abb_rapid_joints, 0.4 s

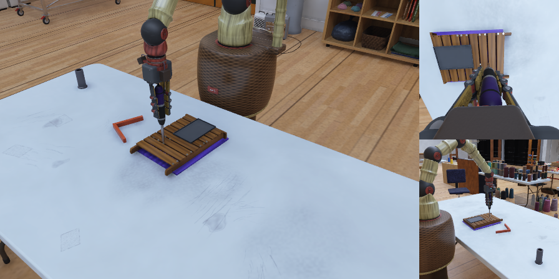R joints -8 22 33 82 1 42 -78, 642 95 181, 3 2 -100, 100 -7 3, 29. Torso joints 255. Base. Camera 1416 891 828, -65 -49 -58, -60 80 0
MoveAbsJ [-8.3,21.8,32.6,81.5,1.4,42.4,-78.5], vmax, fine, tool0;
g_MoveTo 29.2;
Set_torso [254.8];
Set_base [0.0,0.0,0.0];

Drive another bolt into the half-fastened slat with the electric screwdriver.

MoveAbsJ [-8.3,22.1,32.7,81.3,1.4,42.3,-78.5], vmax, fine, tool0;
g_MoveTo 0.0;
